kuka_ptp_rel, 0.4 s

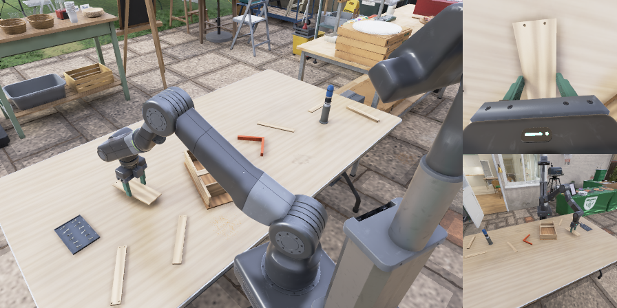R joints -34 66 55 0 59 2, 641 318 802, 0 0 -100, 53 -85 0, 66. Torso joints 454. Base. Camera -320 372 1645, 71 -35 -61, -44 -90 0

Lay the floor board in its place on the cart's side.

PTP_REL {A1 2.66, A2 -9.44, A3 11.13, A4 0.08, A5 -1.86, A6 -12.96}
GRIP(55.9)
